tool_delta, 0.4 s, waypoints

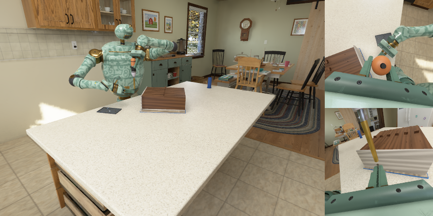R -228 372 1352, 89 31 34, 35 0 -93, 2. L -214 180 1357, -33 86 -40, -77 0 64, 35. Base. Camera 1240, 0 35 94, 100 0 0

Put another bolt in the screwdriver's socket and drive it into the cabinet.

R501500499500500500502 L499502503499500502465 B500500500
